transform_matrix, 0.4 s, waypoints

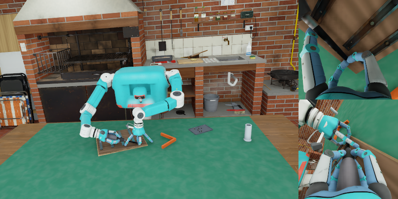R 541 -85 823, -15 92 -36, -5 -37 -93, 23, tips 0 -17 123, 17 0 123, 0 19 123, -19 0 123. L 523 42 774, 4 -9 -100, -92 -39 0, 0, tips 0 5 110, 87 0 116, 0 -6 111, -91 0 113. Base. Camera 1813 334 1543, -93 -14 -33, -13 99 -7
right matrix: 0.986 -0.053 -0.155 0.541 0.124 -0.375 0.919 -0.085 -0.107 -0.926 -0.363 0.823; gripper: 0.023; thumb: 0.000 -0.017 0.123; index: 0.017 0.000 0.123; middle: 0.000 0.019 0.123; ring: -0.019 0.000 0.123
left matrix: 0.384 -0.922 0.037 0.523 -0.918 -0.386 -0.086 0.042 0.094 -0.001 -0.996 0.774; gripper: 0.000; thumb: 0.000 0.005 0.110; index: 0.087 0.000 0.116; middle: 0.000 -0.006 0.111; ring: -0.091 0.000 0.113
base: 0.000 0.000 0.000

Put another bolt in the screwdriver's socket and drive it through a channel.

right matrix: 0.936 -0.320 -0.146 0.540 0.009 -0.393 0.919 -0.084 -0.351 -0.862 -0.366 0.823; gripper: 0.008; thumb: 0.001 0.004 0.110; index: -0.013 -0.005 0.103; middle: 0.006 -0.008 0.106; ring: 0.008 -0.005 0.107
left matrix: 0.384 -0.922 0.035 0.522 -0.918 -0.386 -0.087 0.041 0.094 0.001 -0.996 0.772; thumb: 0.000 0.004 0.110; index: 0.087 0.000 0.115; middle: 0.000 -0.003 0.109; ring: -0.091 0.000 0.114
